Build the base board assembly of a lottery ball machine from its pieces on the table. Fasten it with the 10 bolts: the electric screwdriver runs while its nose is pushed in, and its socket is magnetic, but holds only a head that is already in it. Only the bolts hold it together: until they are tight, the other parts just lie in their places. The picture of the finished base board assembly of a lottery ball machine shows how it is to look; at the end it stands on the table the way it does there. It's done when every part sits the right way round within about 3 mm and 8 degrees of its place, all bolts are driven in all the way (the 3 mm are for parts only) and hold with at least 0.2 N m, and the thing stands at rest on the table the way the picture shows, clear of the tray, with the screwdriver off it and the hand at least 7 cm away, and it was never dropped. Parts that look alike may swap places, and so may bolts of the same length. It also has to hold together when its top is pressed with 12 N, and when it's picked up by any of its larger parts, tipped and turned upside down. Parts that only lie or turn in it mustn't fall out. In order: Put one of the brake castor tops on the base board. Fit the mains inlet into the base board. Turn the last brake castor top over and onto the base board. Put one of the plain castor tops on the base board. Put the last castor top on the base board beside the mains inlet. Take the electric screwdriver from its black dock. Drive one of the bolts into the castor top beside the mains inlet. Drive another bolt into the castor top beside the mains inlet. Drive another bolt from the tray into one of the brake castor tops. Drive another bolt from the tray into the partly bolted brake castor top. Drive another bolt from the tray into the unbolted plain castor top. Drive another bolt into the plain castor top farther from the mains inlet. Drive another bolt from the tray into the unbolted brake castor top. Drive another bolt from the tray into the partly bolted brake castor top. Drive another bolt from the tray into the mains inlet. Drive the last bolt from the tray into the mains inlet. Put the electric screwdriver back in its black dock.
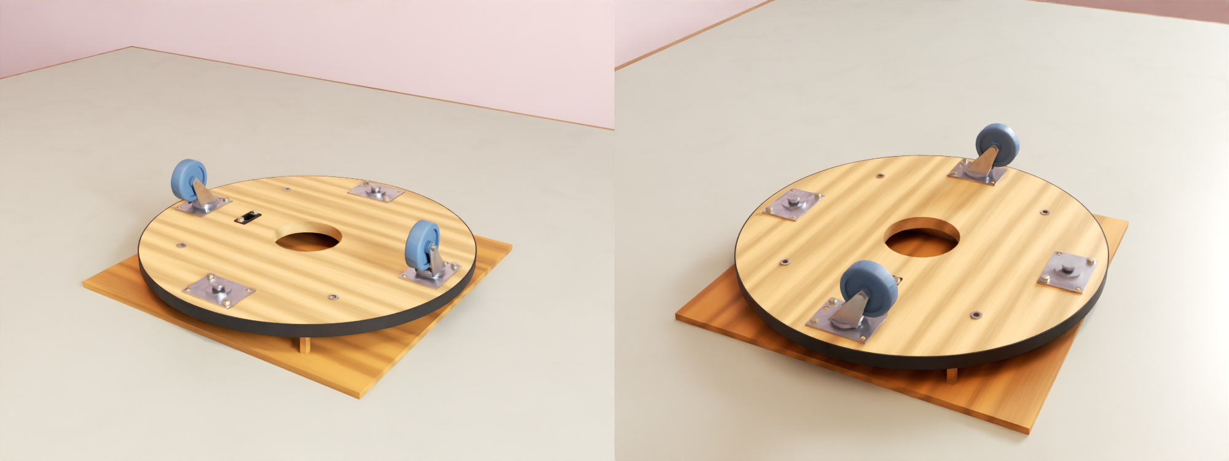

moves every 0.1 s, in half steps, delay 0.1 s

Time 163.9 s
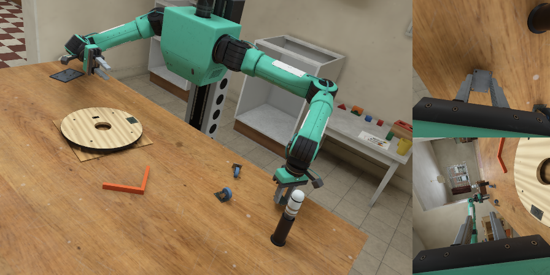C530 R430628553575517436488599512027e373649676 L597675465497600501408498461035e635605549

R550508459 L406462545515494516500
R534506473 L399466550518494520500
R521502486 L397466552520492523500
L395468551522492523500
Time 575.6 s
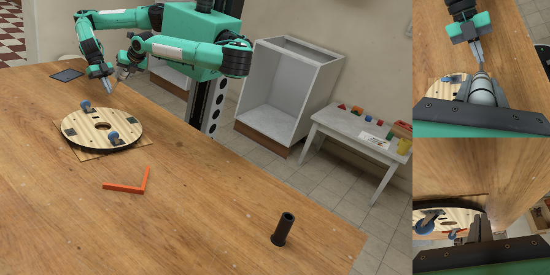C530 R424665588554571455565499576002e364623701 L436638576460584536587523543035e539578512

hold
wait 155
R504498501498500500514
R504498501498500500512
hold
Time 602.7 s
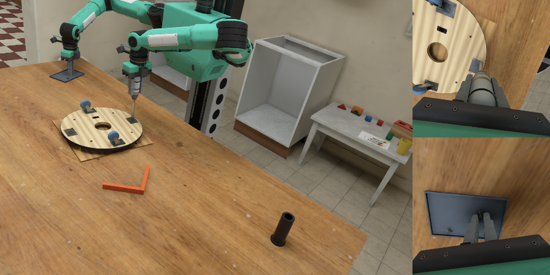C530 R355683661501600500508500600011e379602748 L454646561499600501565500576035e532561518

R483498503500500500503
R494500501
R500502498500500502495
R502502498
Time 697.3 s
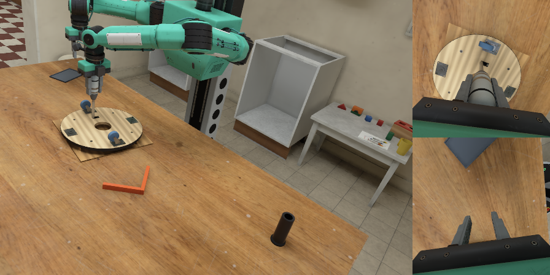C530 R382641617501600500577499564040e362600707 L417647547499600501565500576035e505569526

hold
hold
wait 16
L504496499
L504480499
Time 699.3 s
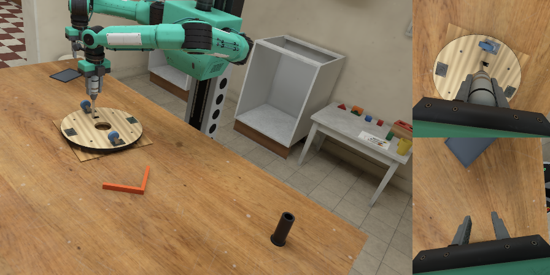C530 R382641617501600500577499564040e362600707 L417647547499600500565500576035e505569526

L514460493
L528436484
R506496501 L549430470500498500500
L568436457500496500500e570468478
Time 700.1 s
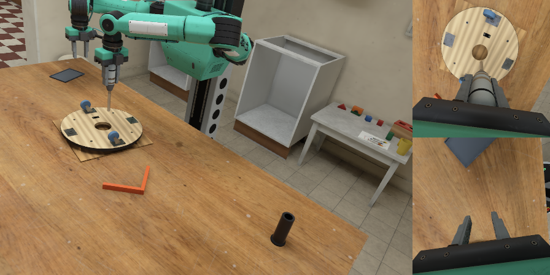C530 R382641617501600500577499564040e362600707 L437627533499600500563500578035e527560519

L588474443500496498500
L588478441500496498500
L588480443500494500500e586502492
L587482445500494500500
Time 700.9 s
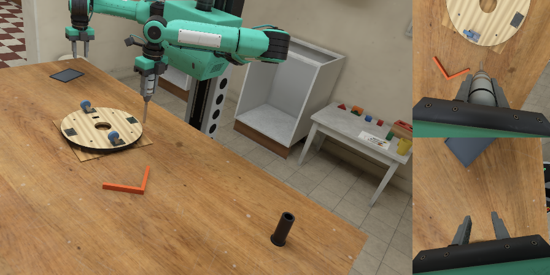C530 R382641617501600500577499564040e362600707 L474619507499600501557500582035e566561515

L585484445500494500500
L588488443498494500500e567518510
L590488442498494500500
L588488441500494498500
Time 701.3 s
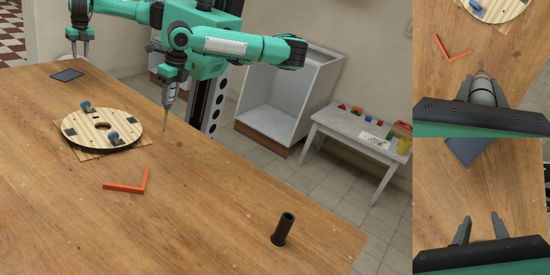C530 R382641617501600500577499564040e362600707 L495617493499600500553500585035e586566518

L586490443500494498500
L585492445500494500500e548516516
L585492445500494500500
L585492445498494500500
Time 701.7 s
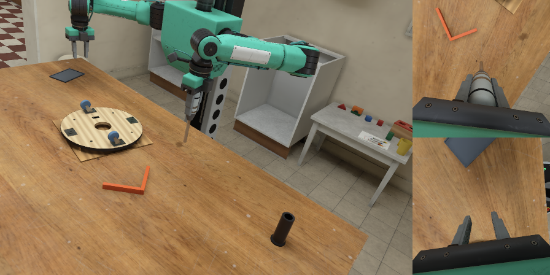C530 R382641617501600500577499564040e362600707 L514616479499600501549500587035e598571521

L587490445498494500500
L587488447500494500500
L587490445500494500500e524510511
L585492445498494500500
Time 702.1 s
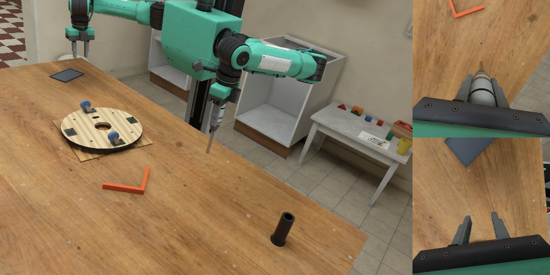C530 R382641617501600500577499564040e362600707 L531615468498600501545500589035e604575524

L584490444498494498500
L585492445
L586492443500496500500
L586494443498494500500e500496500
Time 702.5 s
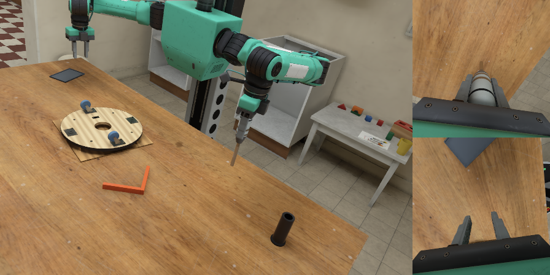C530 R382641617501600500577499564040e362600707 L550614455499600501542500591035e608577526

L586496441498494500500
L582496442498496500500
L580500441498496500500
L582502442498496498500
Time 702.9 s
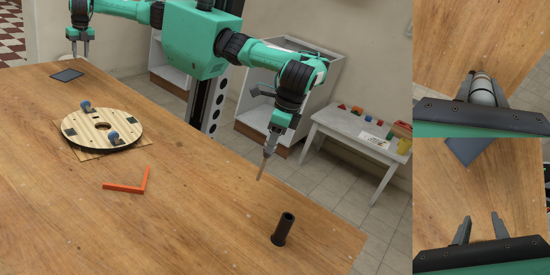C530 R382641617501600500577499564040e362600707 L568614442498600501539500592035e608577526

L584508444498496498500
L581512448
L566520457498498500500
L550528468
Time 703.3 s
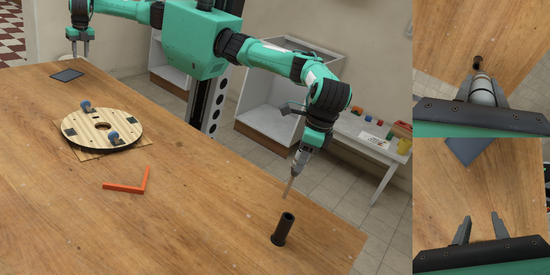C530 R382641617501600500577499564040e362600707 L588618428498600501536500593035e599577520

L528530482498498498500
L509524494
L500512502
L499502504
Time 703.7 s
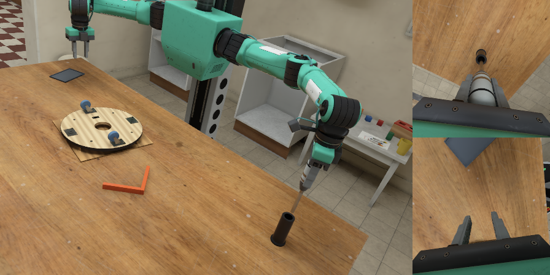C530 R382641617501600500577499564040e362600707 L592624426499600500535500594035e596579519

hold
hold
hold
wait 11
L499500504
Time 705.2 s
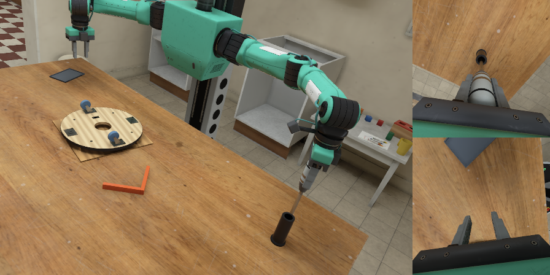C530 R382641617501600500577499564040e362600707 L592625425499600500535500594035e596579519

L500512502
L500530502500500502500
L499550504
L499562506e504520499
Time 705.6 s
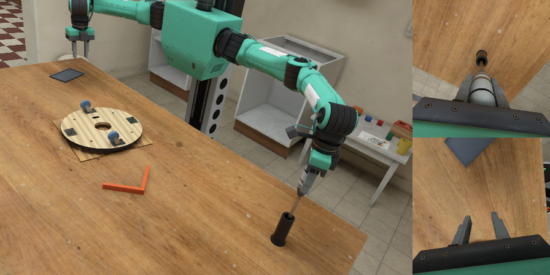C530 R382641617501600500577499564040e362600707 L592630425499600500535500594035e596581518

L501568506
L501562506
L501556504
L501546504
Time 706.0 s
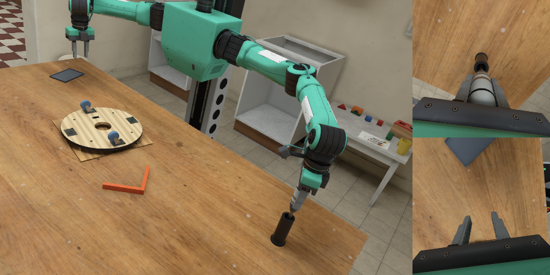C530 R382641617501600500577499564040e362601707 L592646426499600500535500594035e599586519

L497532503
L497518503
L497516503
L500518502
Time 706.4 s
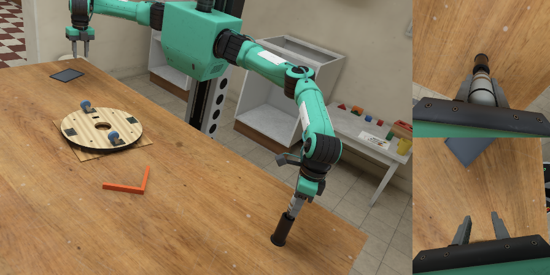C530 R382641617501600500577499564040e362600707 L592651426499600499535501594035e599589519

hold
hold
hold
hold
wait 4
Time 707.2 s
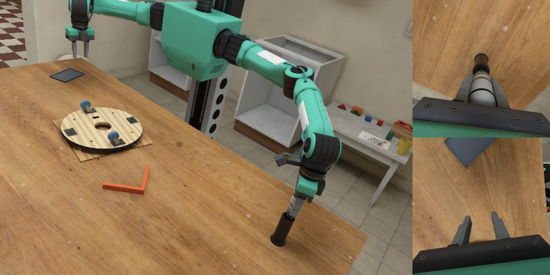C530 R382641617501600500577499564040e361601707 L592651426500600500535500594035e598589518

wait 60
L500518502
hold
hold
hold
hold
hold
hold
hold
hold
hold
hold
hold
hold
hold
hold
hold
hold
hold
hold
hold
hold
hold
hold
hold
hold
hold
hold
hold
hold
hold
hold
hold
L500514502
L500508502
L500502502
L498496502
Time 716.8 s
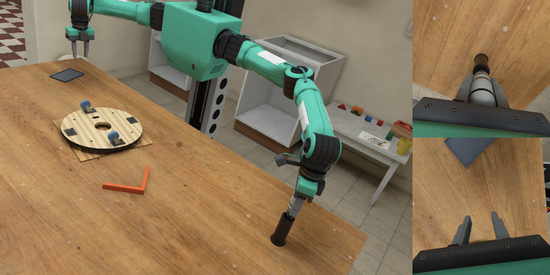C530 R382641617501600500577499564040e361601707 L592651426499600500535500594035e598589518

L496494501
L495494503
L497498505
L499506504
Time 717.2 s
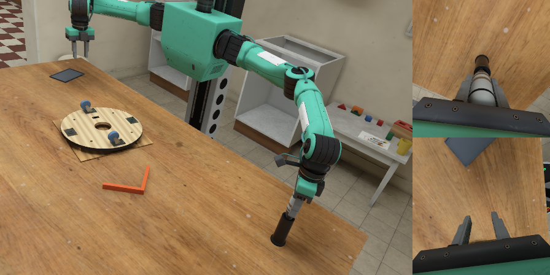C530 R382641617501600500577499563040e362601707 L591651425498600500535500594035e598589519

L499510504
L497508503
L500504502
hold
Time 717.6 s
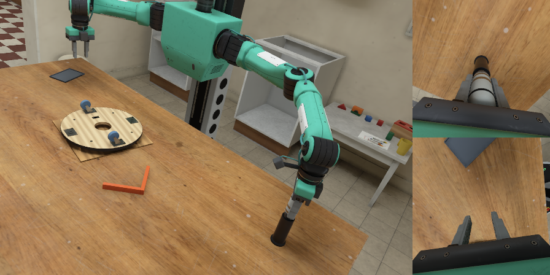C530 R382641617501600500577499564040e362601707 L591654426498600500535500594035e598590518

hold
hold
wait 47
L500502502500500500525
hold
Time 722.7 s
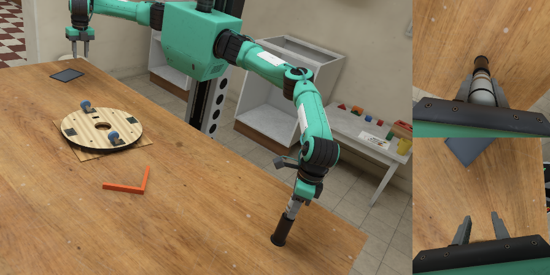C530 R382641617501600500577499564040e361601707 L591654426498600500535500594035e598590518

hold
hold
hold
hold
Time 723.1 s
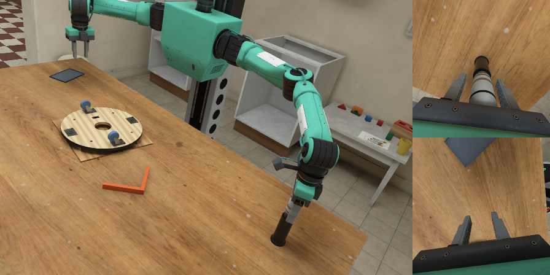C530 R382641617501600500577499564040e362601707 L591654425498600501535500594060e598590518

L500496502500500500503
L500484502
L499470504498500500509
L501452504
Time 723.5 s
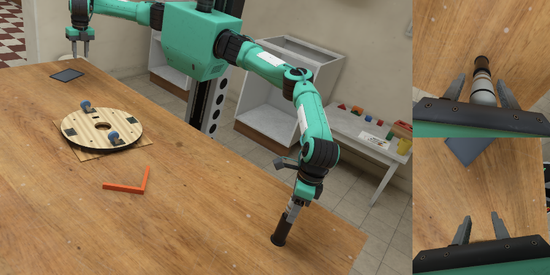C530 R382641617501600500577499564040e362601707 L591653425498600501535500594063e597590518

L501436504500500500507
L499426504
L499424504500500500506
L501422504
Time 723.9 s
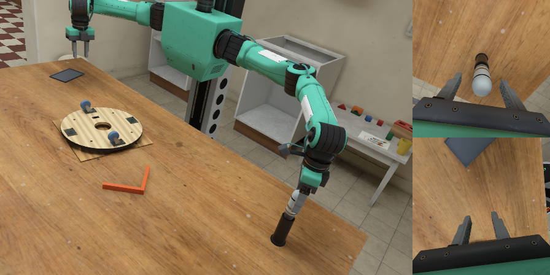C530 R382641617501600500577499564040e362601707 L591641425498600500535500594076e598585519

L501420504500500500506
L499424504
L495434503
L497450503
